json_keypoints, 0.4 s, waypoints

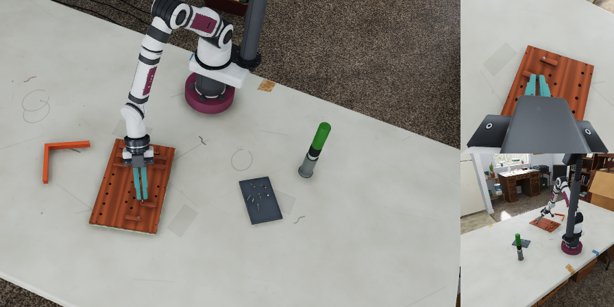R 475 -8 54, 48 31 -82, 48 -87 -4, 6. Camera 1062 356 1255, -56 -13 -82, -37 92 11
{"arm": {"points": [416.8, -45.1, 152.1, 468.7, 3.2, 54.4, 481.3, -19.6, 53.3]}}

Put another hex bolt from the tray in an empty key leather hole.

{"arm": {"points": [417.1, -43.9, 149.0, 470.6, 2.0, 51.4, 480.6, -15.4, 50.7]}}
